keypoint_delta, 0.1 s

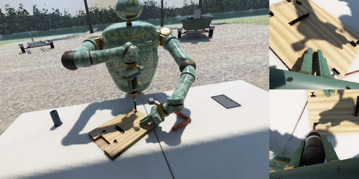R -39 357 751, 0 100 -2, -63 -1 -77, 35. L -4 498 620, -77 61 19, 24 0 97, 10. Base. Camera 534, -4 44 90, 100 9 0

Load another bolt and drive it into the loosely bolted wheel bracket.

R500500498477500475520501529 L500503501502501504500501495 B500500500
